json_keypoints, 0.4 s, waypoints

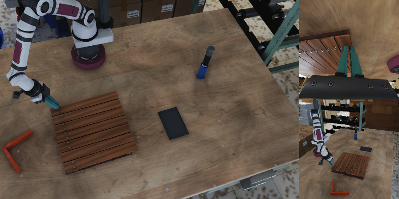R 278 -204 63, 7 40 -91, -97 23 3, 6. Camera 1003 -117 1210, -47 24 -85, 32 94 8
{"arm": {"points": [269.4, -252.1, 173.0, 290.3, -207.4, 62.9, 264.9, -201.4, 63.6]}}

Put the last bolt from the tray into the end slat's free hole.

{"arm": {"points": [268.5, -251.7, 168.1, 287.7, -205.9, 58.4, 268.3, -201.3, 58.8]}}
